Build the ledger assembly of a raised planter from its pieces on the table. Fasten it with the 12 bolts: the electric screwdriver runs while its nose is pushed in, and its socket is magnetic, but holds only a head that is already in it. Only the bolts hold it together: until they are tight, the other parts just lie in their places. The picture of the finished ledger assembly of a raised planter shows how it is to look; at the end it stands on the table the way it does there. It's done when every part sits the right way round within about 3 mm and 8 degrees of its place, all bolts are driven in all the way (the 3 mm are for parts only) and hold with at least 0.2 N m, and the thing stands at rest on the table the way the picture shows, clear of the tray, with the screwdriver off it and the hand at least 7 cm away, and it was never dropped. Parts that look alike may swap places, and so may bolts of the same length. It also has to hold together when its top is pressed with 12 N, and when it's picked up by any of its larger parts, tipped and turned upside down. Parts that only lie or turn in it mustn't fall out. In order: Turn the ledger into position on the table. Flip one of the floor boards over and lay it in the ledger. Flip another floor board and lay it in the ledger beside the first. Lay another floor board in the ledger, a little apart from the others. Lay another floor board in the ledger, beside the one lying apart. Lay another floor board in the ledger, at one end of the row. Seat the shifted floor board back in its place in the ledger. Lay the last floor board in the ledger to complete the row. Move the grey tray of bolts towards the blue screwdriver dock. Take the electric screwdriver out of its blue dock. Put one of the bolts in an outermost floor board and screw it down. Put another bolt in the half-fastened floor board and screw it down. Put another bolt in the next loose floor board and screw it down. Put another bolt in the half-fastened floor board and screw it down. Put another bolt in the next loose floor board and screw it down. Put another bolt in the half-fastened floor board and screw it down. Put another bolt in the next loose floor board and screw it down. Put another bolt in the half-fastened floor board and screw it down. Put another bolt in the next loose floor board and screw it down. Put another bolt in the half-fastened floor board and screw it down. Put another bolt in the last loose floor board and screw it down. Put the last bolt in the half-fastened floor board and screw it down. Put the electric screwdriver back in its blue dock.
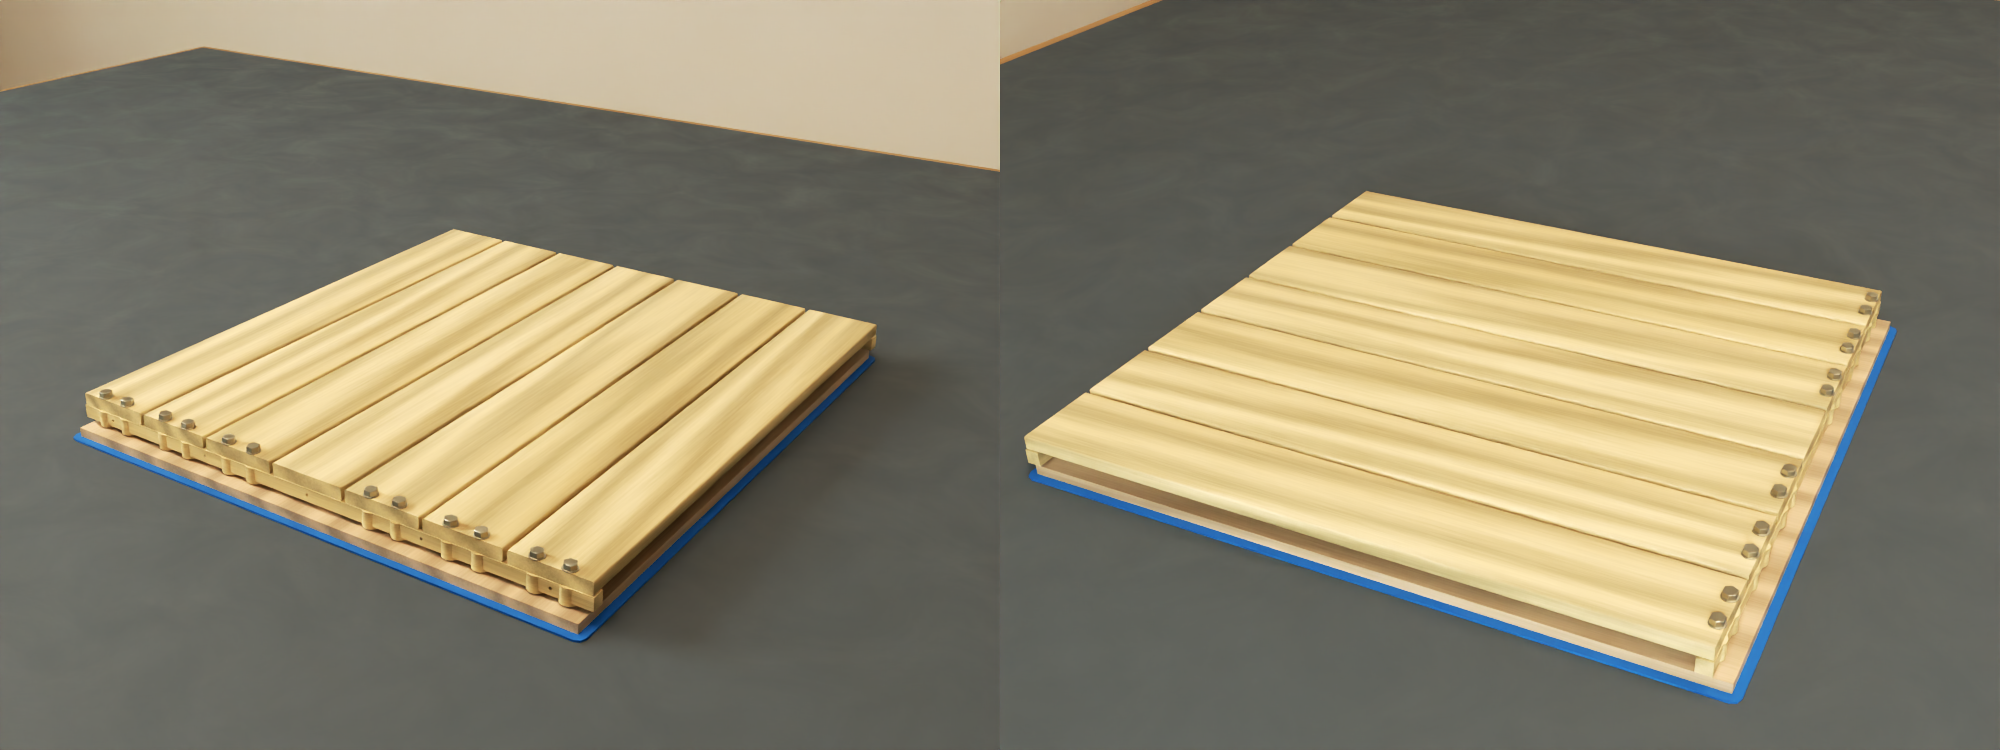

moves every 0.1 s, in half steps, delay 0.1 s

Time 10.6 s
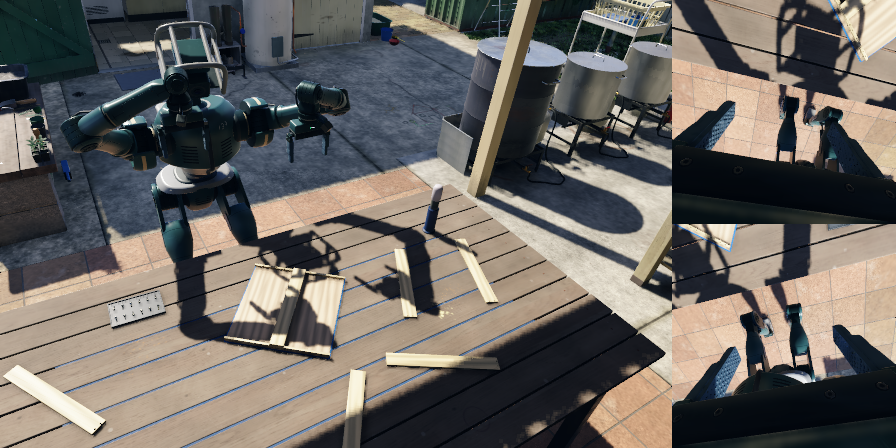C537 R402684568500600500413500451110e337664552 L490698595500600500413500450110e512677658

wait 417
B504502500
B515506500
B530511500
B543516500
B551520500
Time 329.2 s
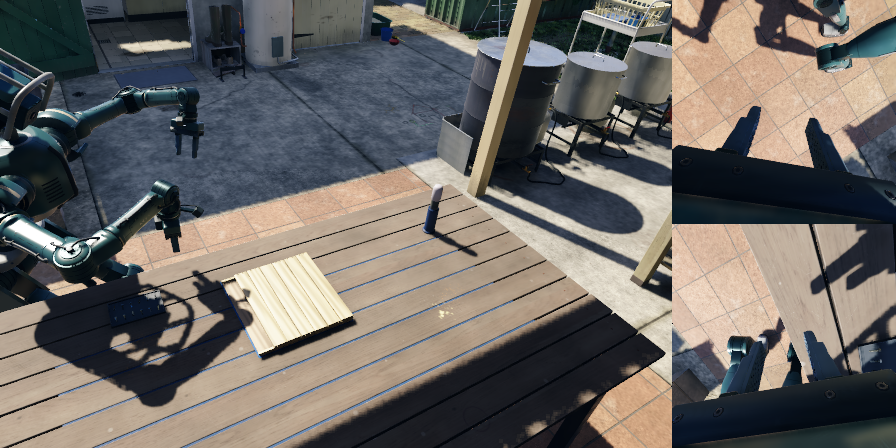C537 R390754545496599512534513407046e354710474 L375734648492595471404500528054e314704693

hold
B499499501
B499498502
B498497503
B498496504
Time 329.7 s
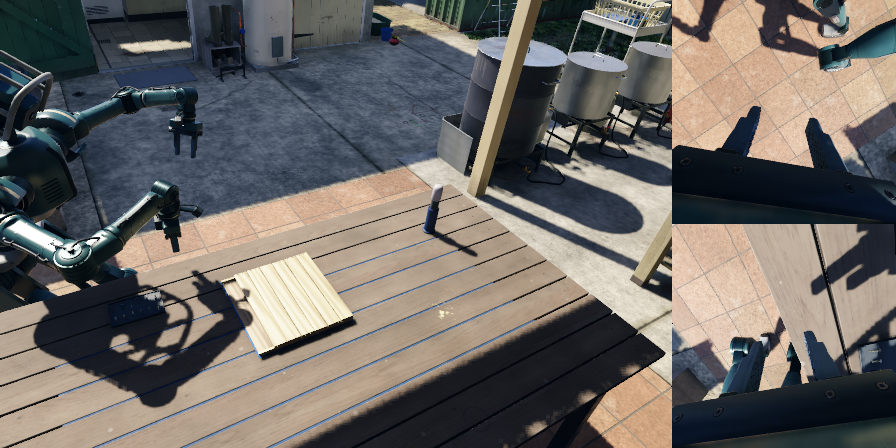C537 R389754545496599512535513407046e355710473 L374734647492595471404500527054e312704692

B497495505
B497494506
B497494507
B496493508
B496493508
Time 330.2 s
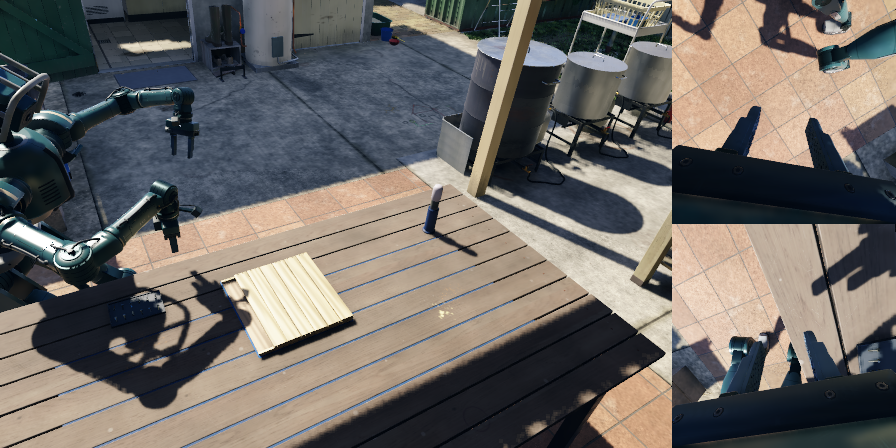C537 R389754545496599512537513408046e355710472 L371734647493595471403500525054e309704691

B495492508
B495492509
B495491510
B495491510
B495490510
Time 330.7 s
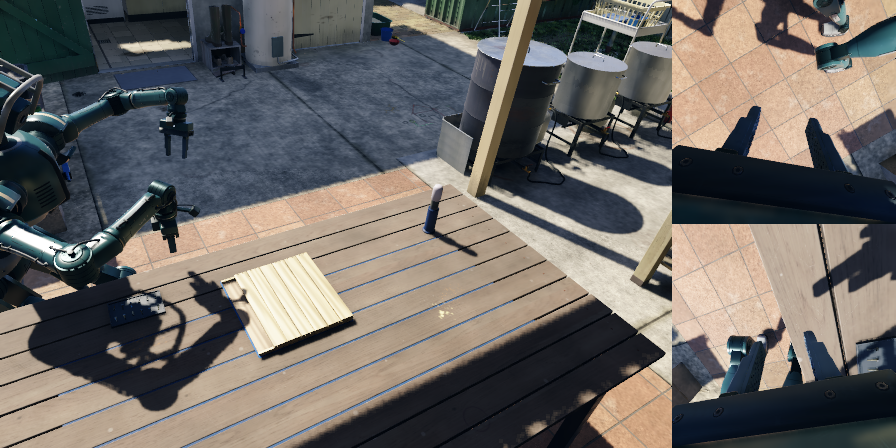C537 R387754544495599512540513409046e356710471 L366734646494595471402500522054e303704687

B495490511
B495490511
B494490511
B494490511
B494490511
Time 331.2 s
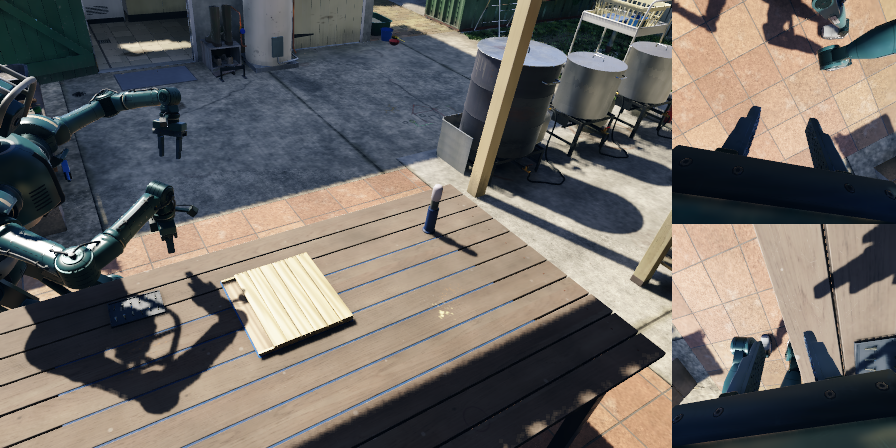C537 R385754544495599512543513411046e357710469 L360734644495595470402500518054e296704683

B495491510
B495492509
B495492509
B496492509
B496492508
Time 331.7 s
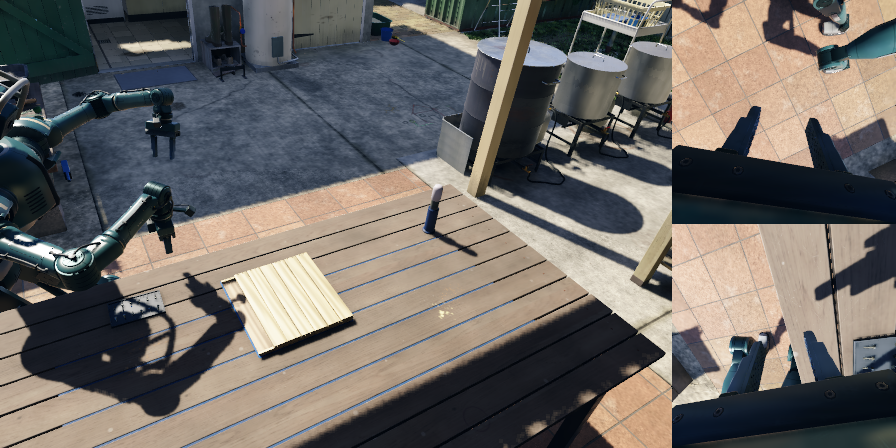C537 R384754543494599512547513412046e358710467 L355734642496595470401500515054e289704679

B496493507
B496494507
B497495506
B498495505
B498496504
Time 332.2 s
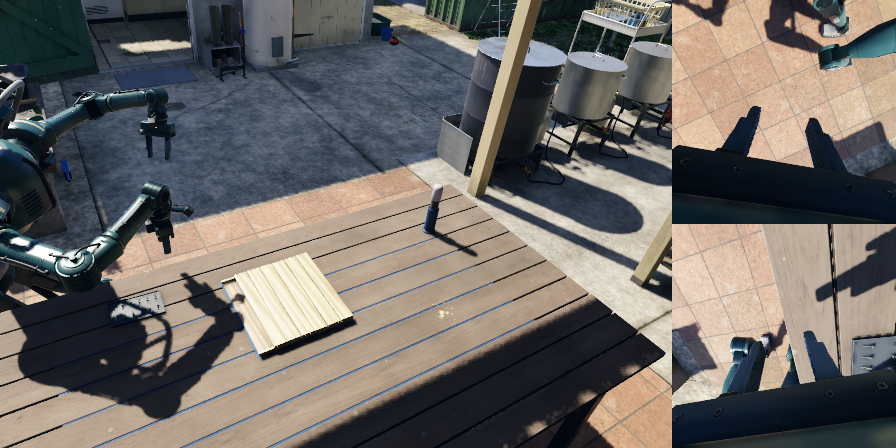C537 R382754542494599512549513414046e359710466 L351734641497595470401500512054e284704676

B498497503
B499498502
hold
hold
hold
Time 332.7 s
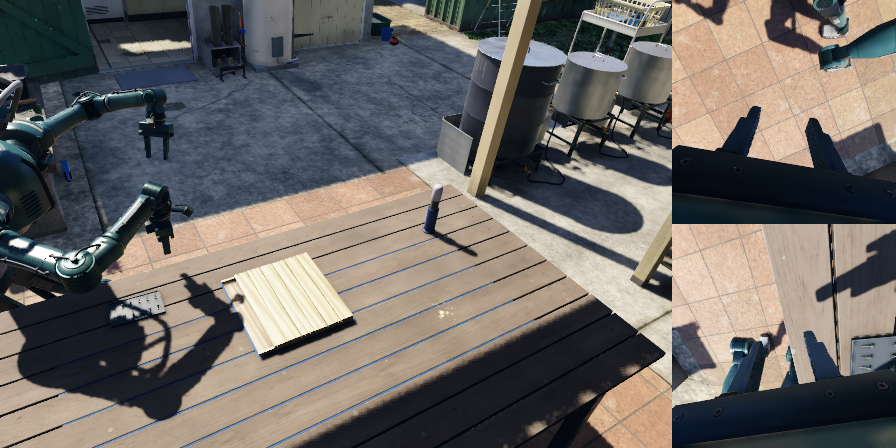C537 R382754542494599512549513414046e359710465 L350734640497595470401500511054e283704675

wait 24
R499498492
R500498482498502499505
R502494462498504496500
R501490440500506494500
R502488422498508493500
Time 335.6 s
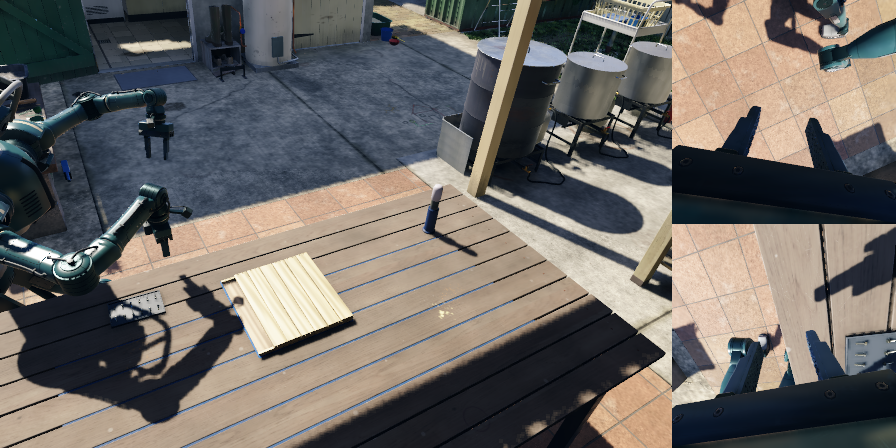C537 R382753536496599511548511413051e357710459 L350734641497595470401500511054e283704675

R501490408498510493500
R502490401498510493500
R503490396497510492500
R503490396497510492504
R501492398497510492500e438486428
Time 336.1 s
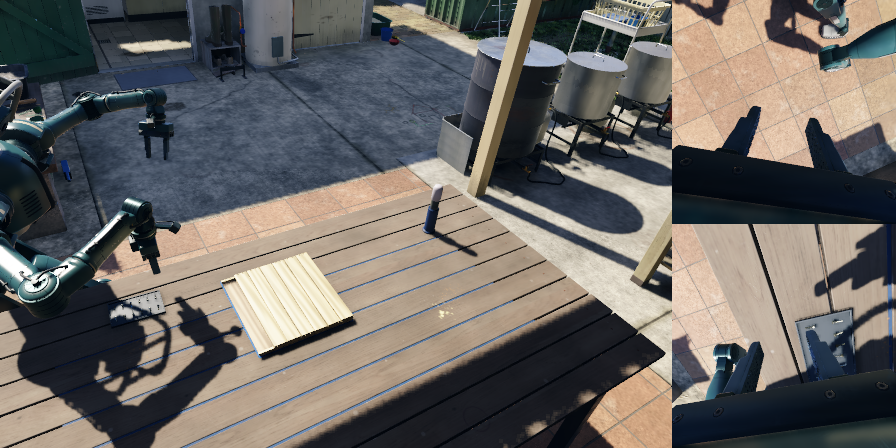C537 R383750514503599510542507409051e347709442 L350734640497595470401500511054e283704675

R501492398498510493500
R503492396499510492500
R501494398498510490500
R501498398497510492500
R501500398497510492500
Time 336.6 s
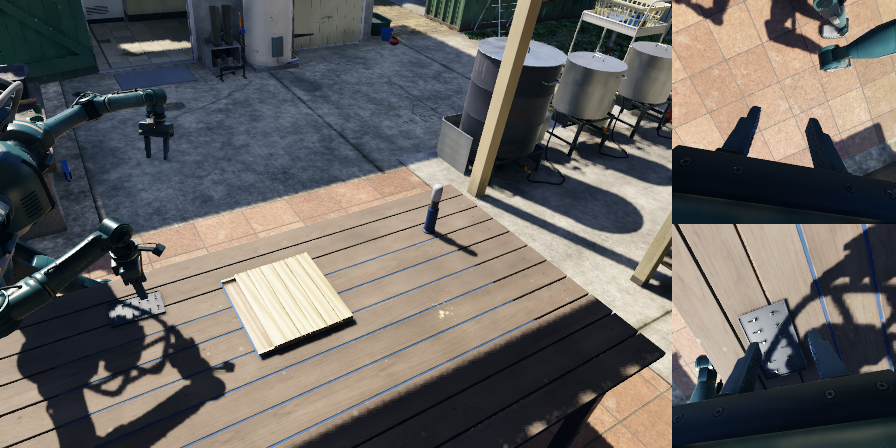C537 R383748485513599507533503406055e326706423 L350734640497595470401500511054e283704675

R503502396499512492503
R503502396499512492500
R501504398499510492500
R503504396498510490500
R503506396498510490500
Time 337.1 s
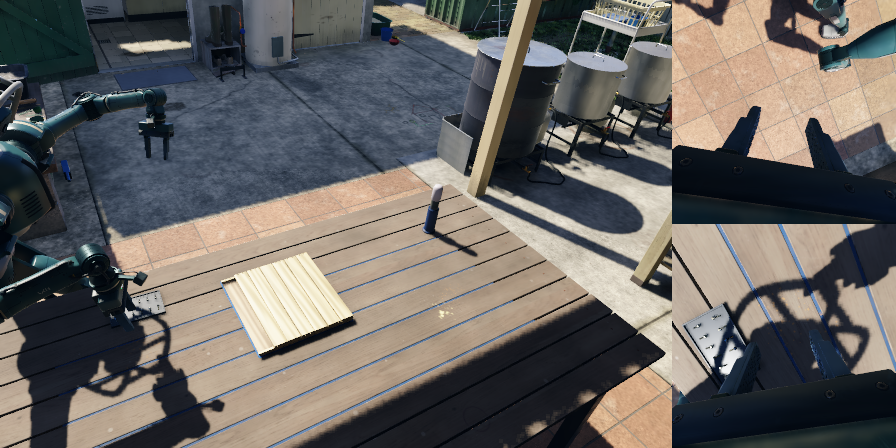C537 R384749461520598505525500403058e311705416 L350734640497595470401500511054e283704675

R503508396499510492500
R500508397499510492504
R500510397501510490500
R500512397499510489500
R501512398499510489500
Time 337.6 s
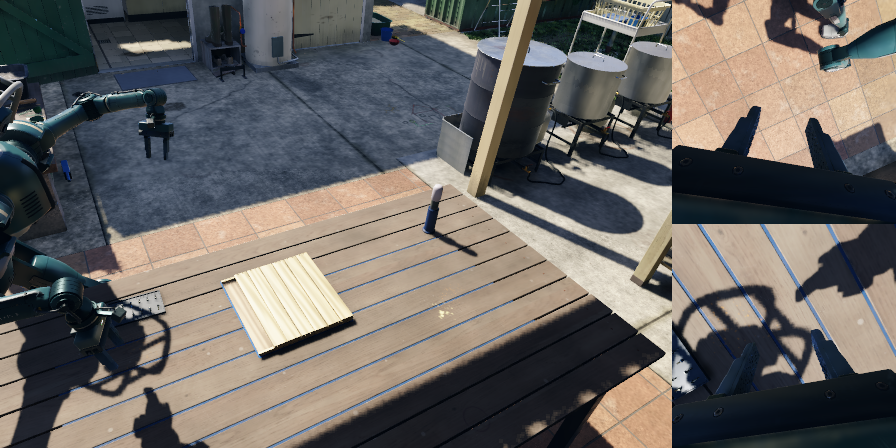C537 R384751431529596503515498401062e293702412 L350734640497595470401500511054e283704675

R501514398499510492500
R501516398501510490500e480504499
R501516398501510490503
R503518399501510490500
R503520399501510490500
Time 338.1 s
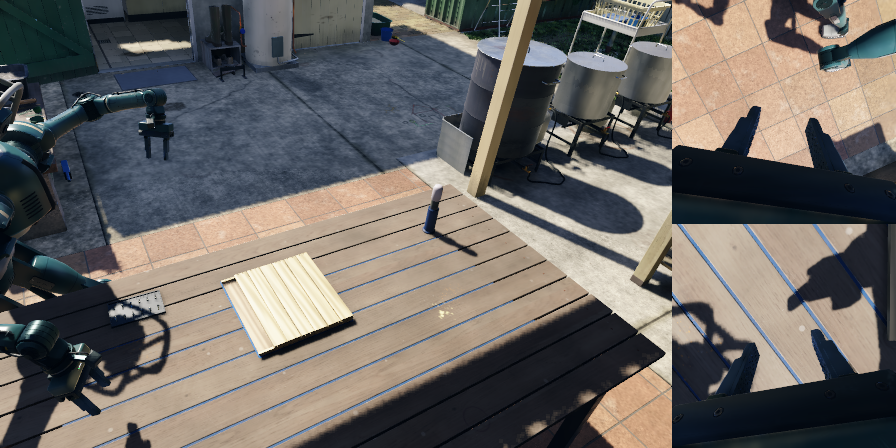C537 R384755407537593500507497400065e289702412 L350734640497595470401500511054e283705675

R503522399501510490500
R502520401501510490500
R503522402501510490500
R502522403501510490500
R501522411499508492500
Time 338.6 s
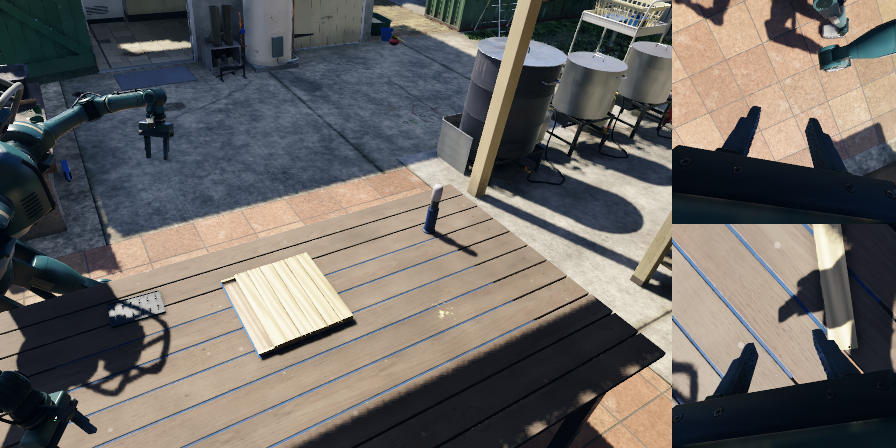C537 R385761378545589498498499400065e293703412 L350734640497595470401500511054e283705675

R502520422501508493500
R502516443501506496500
R500510460500504497500
R500506479
hold
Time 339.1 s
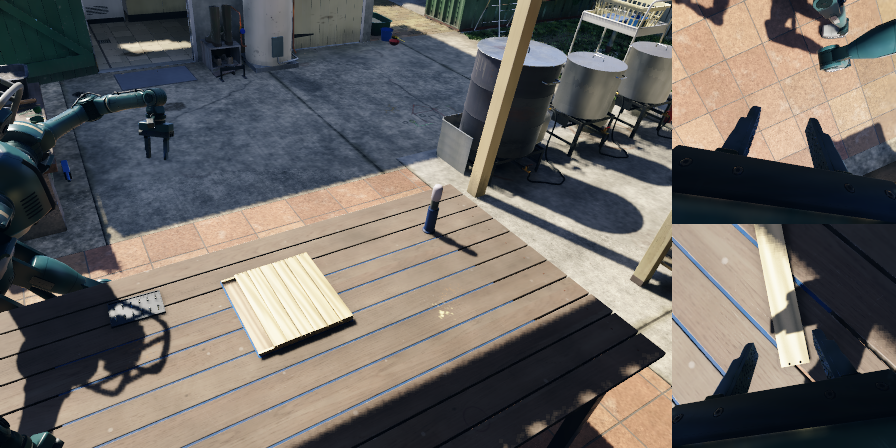C537 R385765363549587496493500400065e301706413 L350734640497595470401500511054e283705675

R501502498498500499500
hold
hold
hold
hold
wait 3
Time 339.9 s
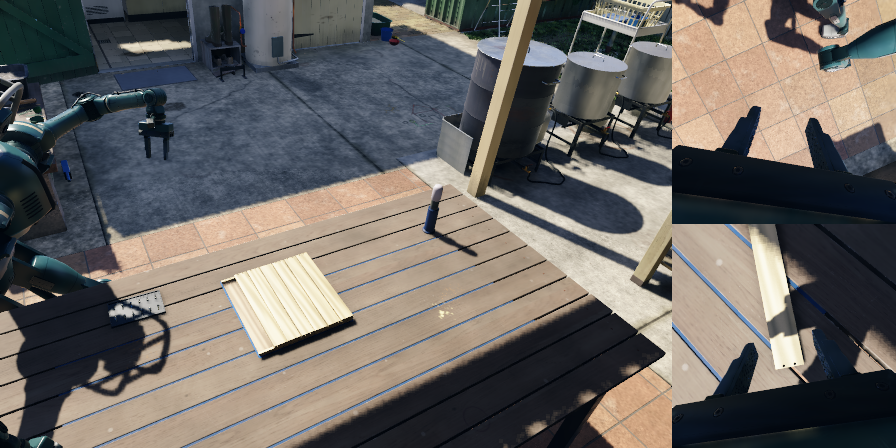C537 R385765362550587496493499400065e302706413 L350734640497595470401500511054e283705675

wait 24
R502506501
R503516500
R506526500
R507528501500502500500
R509524502
R504518501
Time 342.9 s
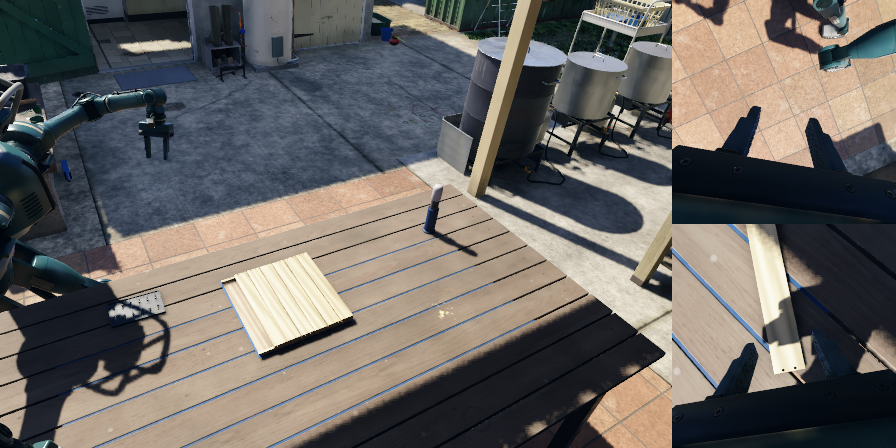C537 R386769362550587495492499400065e304707414 L350734640497595470401500511054e283705675

hold
hold
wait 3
R500504500
R502508501
R502510501
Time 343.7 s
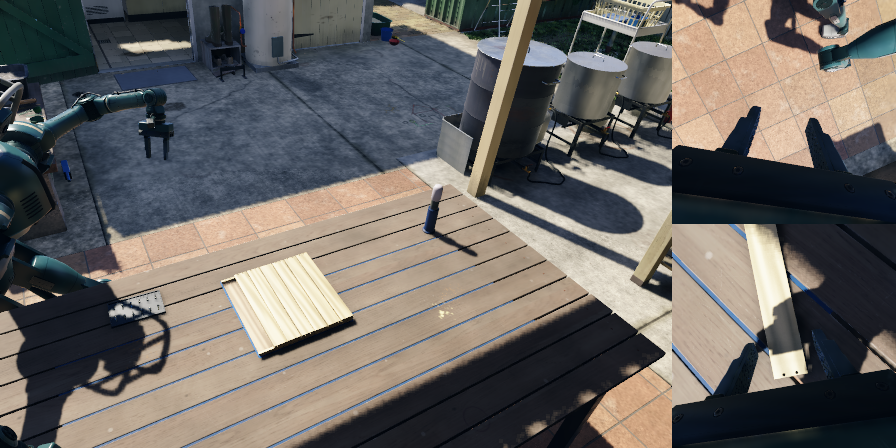C537 R387772362550587495492499400065e306707414 L350734640497595470401500511054e283705675

R500510500
R498510499
R500500500
hold
hold
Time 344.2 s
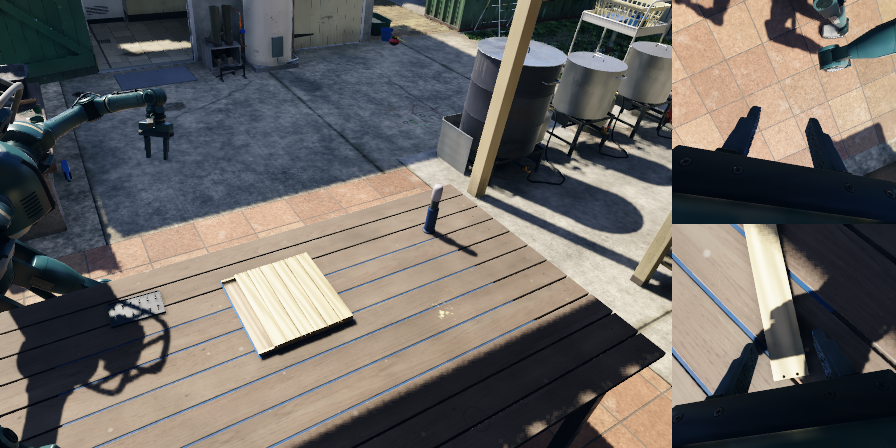C537 R387773362550586495492499400065e306707414 L350734641497595470401500511054e283705675

hold
hold
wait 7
R500500500500500500488
hold
hold
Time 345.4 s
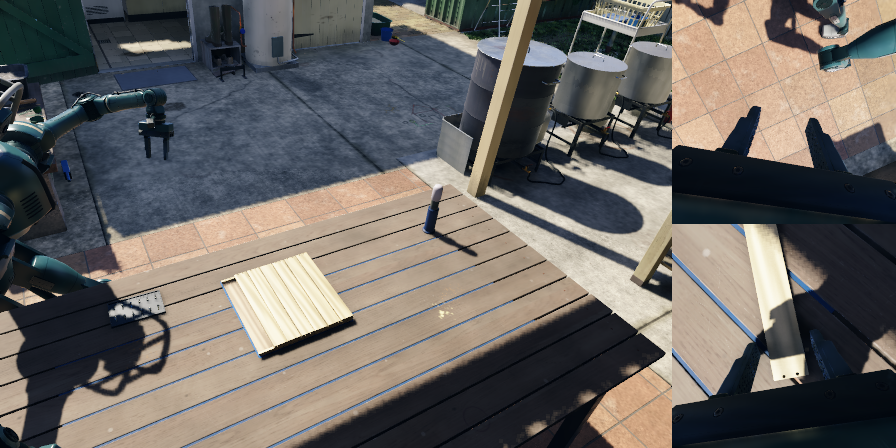C537 R387773362550587495492499400053e306707414 L350734640497595470401500511054e283705675

R501498498
R501498498502500501487
R500500500
hold
hold
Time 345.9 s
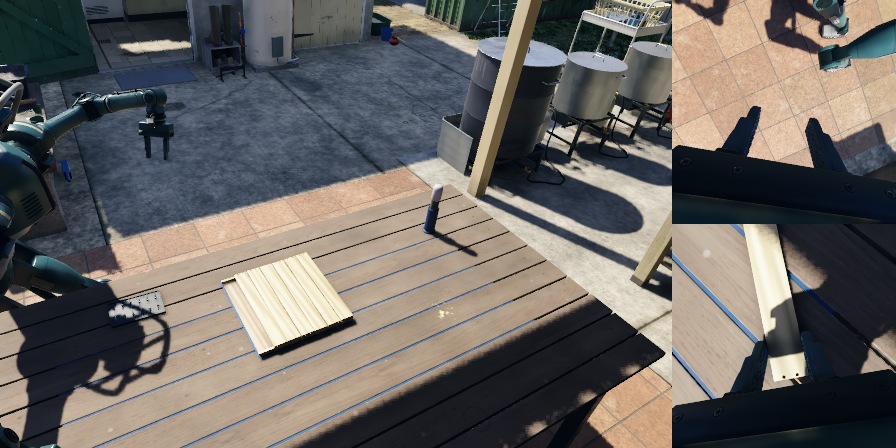C537 R387773362549587496492500400041e307708414 L350734640497595470401500511054e283705675

R500500500498500499487
hold
hold
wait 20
R500496500
R500492500
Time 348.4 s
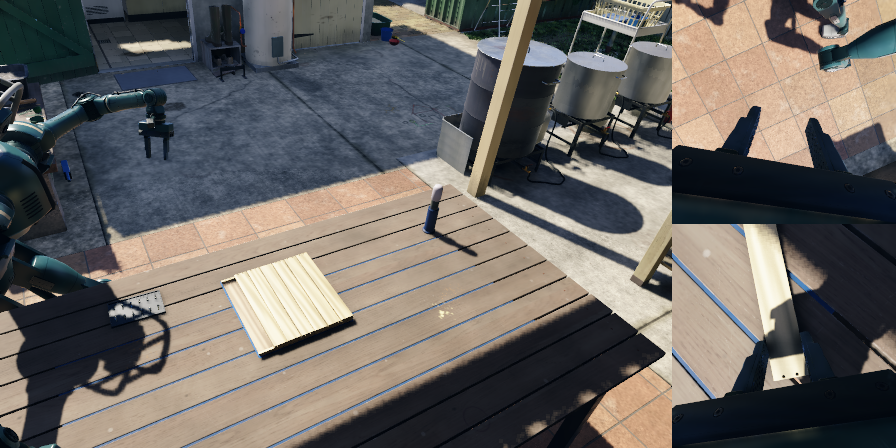C537 R387773362550587495492499400039e306707414 L350734640497595470401500511054e283705675

R498480499
R500466500
R503452505501502498500
R505444512
R509446529503504500500
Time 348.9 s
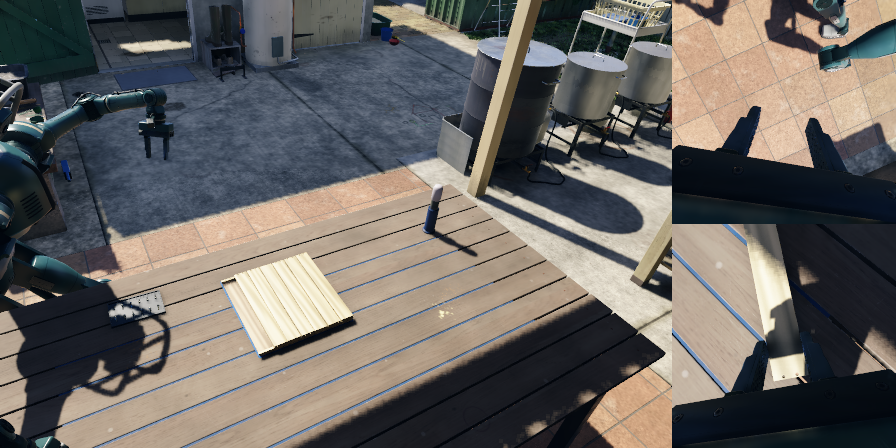C537 R387765363550587495491500400039e304706414 L350734640497595470401500511054e283705675

R517454547503508500500
R524464566503512500500
R529472583503516500500
R532480591503516500500
R532486591503516500500
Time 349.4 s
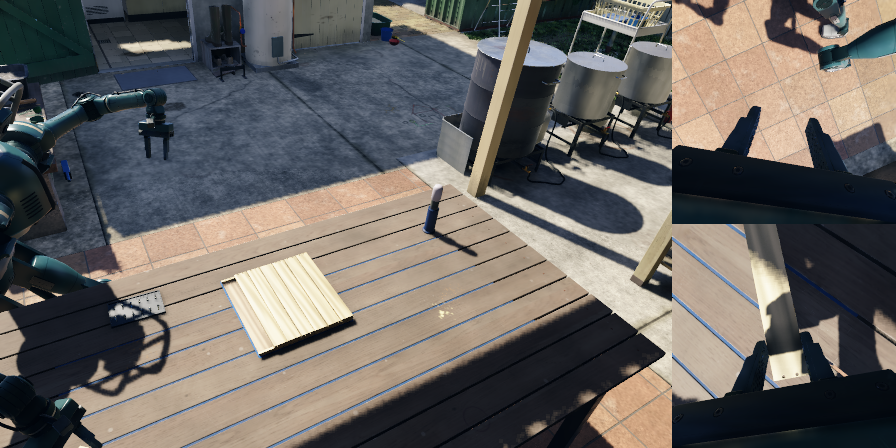C537 R394754381549587491480501402039e296703412 L350734640497595470401500511054e283705675

R532488594503516500500
R531490596503516500500
R529492594506516500500
R531494596506518500500
R532494594503518500500
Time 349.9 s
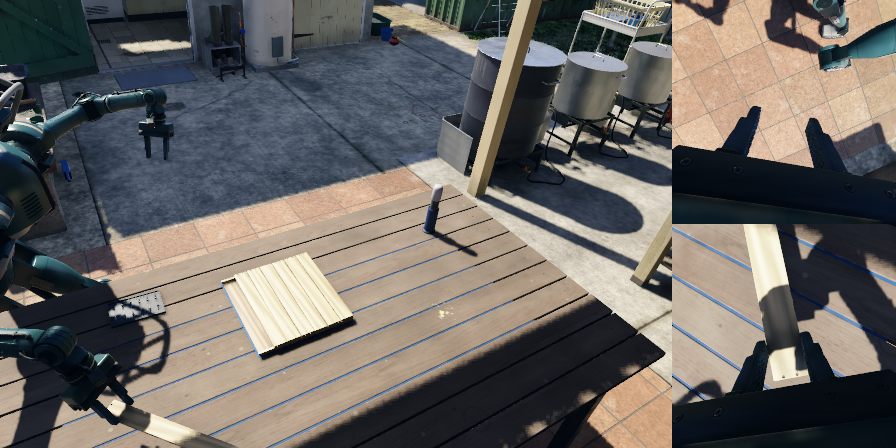C537 R401752402547587487467504406039e298703413 L350734640497595470401500511054e283705675

R532494594503516500500
R532496594504516498500
R532498594504516498500
R532500597501518498500
R531500596501518498500
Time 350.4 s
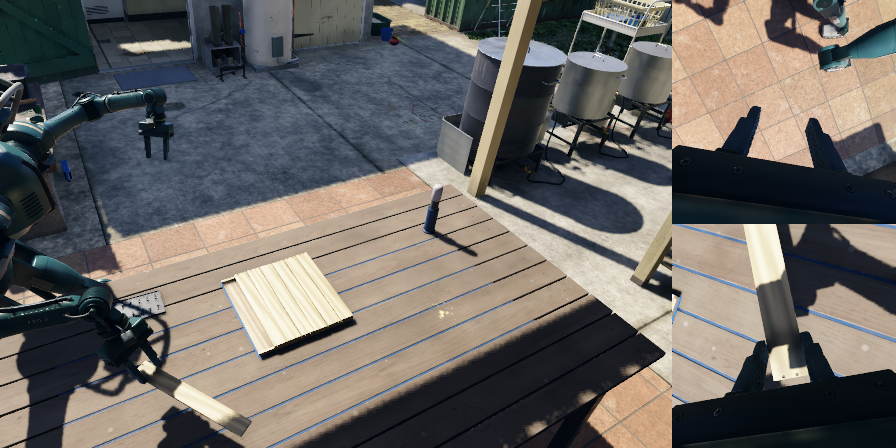C537 R410751429545587481451506413039e313707417 L350734640497595470401500511054e283705675

R532500597503516497500e566508531
R532502597503516497500 Le500500500
R532506594503516497500e572508542
R532508594501516498500
R532504594503516497500
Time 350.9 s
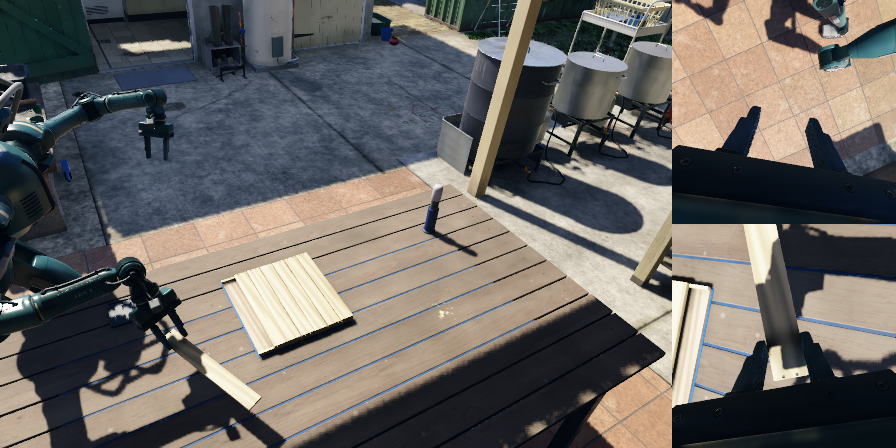C537 R418752452544587477440509421039e327710424 L350734640497595470401500511054e283705675

R531510596503518497500
R532512594503518497500
R532512594501516498500e565508572
R531514593501516496500
R531514593501516496500
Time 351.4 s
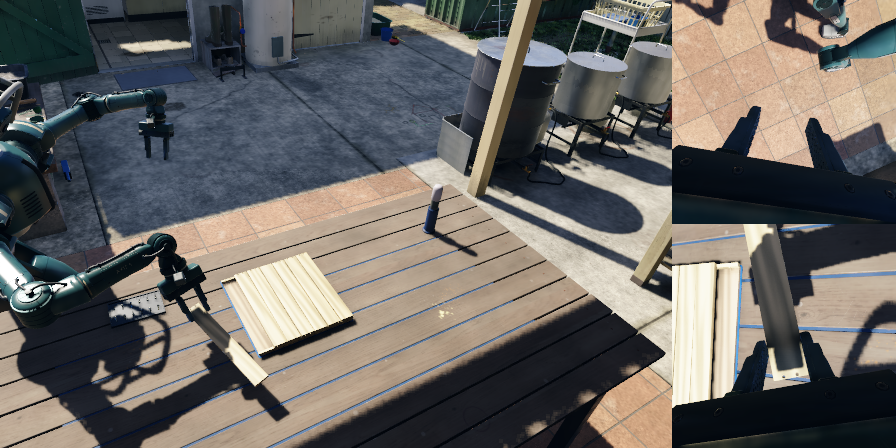C537 R426754476541587472428511431039e345713440 L350734640497595470401500511054e283704675

R531518596501516496500
R531516596501516496500e548506592
R531518593501516496500
R532518591501516496500
R527520585501514496500
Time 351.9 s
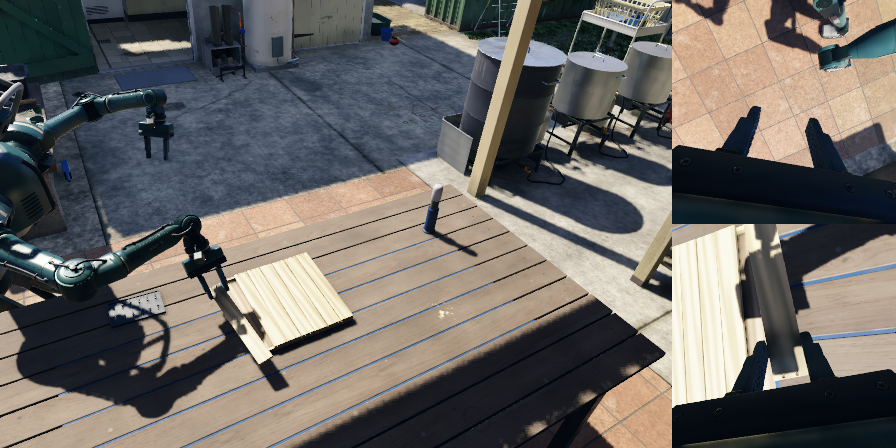C537 R435759503539586466418515445039e360715469 L350734640497595470401500511054e283705675

R522520569501512496500
R516514551501508496500
R511508536501506498500
R506504518
hold
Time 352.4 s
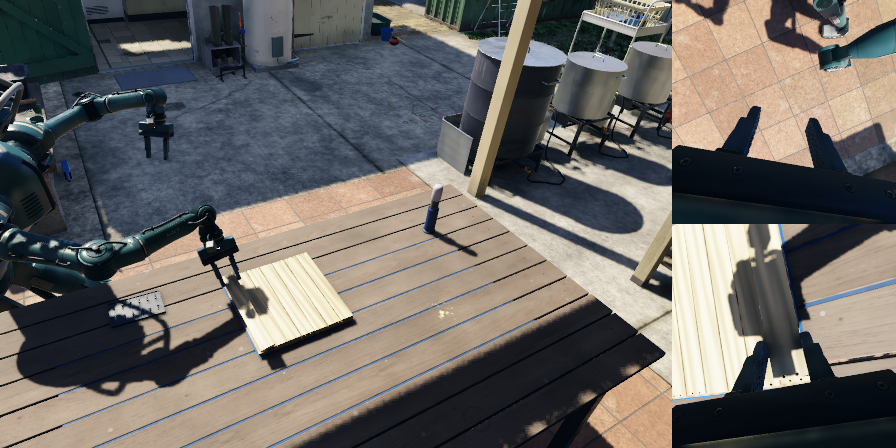C537 R439763515538585464414517451039e362717483 L350734640497595470401500511054e283705675

hold
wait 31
R500502500
R497506503
R496510507
R494516510
